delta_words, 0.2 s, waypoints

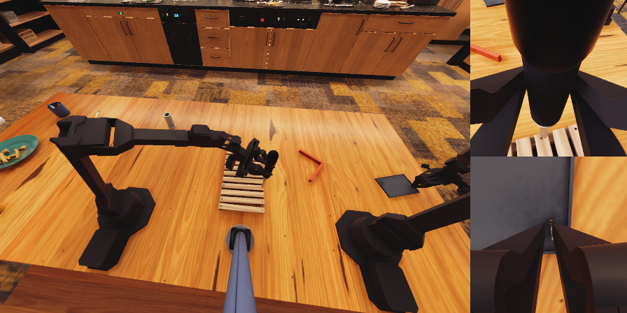R 794 635 299, 0 100 0, 98 0 20, 6. L 121 470 282, 84 44 -32, -35 0 -94, 29. Camera 659, 0 81 59, 100 0 0

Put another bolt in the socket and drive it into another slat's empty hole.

R right 1 down 2 near 1 ccw 1 open 1 L left 1 down 5 away 1 tipaway 0 close 5
